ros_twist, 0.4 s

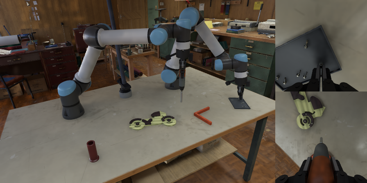R 454 203 1045, 1 0 -100, -80 60 0, 35. L 521 663 795, 13 8 -99, -51 86 0, 2. Camera 1285 -443 1445, -83 35 -44, 42 90 -7

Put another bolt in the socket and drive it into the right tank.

right_twist: {linear: {x: 0.000, y: 0.000, z: 0.000}, angular: {x: 0.00, y: 0.00, z: 0.00}}
right_gripper: {position: 0.001}
left_twist: {linear: {x: -0.006, y: -0.112, z: 0.116}, angular: {x: -0.28, y: 0.27, z: 0.12}}
left_gripper: {position: 0.000}
